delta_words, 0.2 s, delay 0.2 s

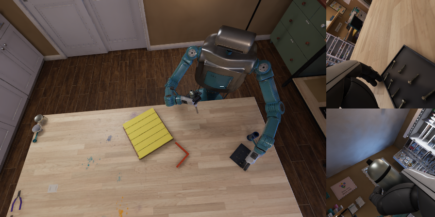R 197 814 515, 88 -18 44, 38 -31 -87, 0, tips 35 63 103, 20 36 69, 5 36 69. L 526 1143 139, 15 97 -19, 70 3 72, 91, tips 17 8 124, 22 -97 125, 4 -98 125. Base. Camera 1157, -5 89 45, 100 6 0

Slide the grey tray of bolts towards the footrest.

R right 0 tipaway 0t499502499i501509487m500510488 L left 45 down 9 away 38 cw 17 tipleft 1 close 15t513491501i502501500m500500500 B500500500
